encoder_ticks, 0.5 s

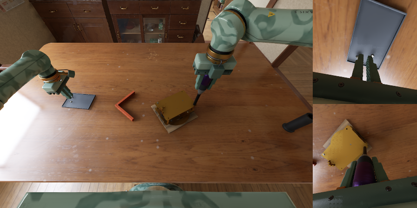R joints 113 41 -102 107 -113 100 -146, 484 -177 200, 1 0 -100, -1 -100 0, 34. L joints 68 49 -58 59 101 -102 -54, 569 459 37, 0 0 -100, -100 2 0, 9. Torso joints 271. Base. Head 0 55. Camera 166 0 535, 57 0 -82, 0 -100 0
3332,2516,883,3268,758,3185,389,34,2822,2606,1384,2724,3201,884,1434,9,271,0,0,2048,2047,2674

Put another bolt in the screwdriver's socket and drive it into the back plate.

3325,2515,880,3266,756,3180,390,0,2831,2587,1387,2695,3195,880,1015,9,271,0,0,2048,2047,2674
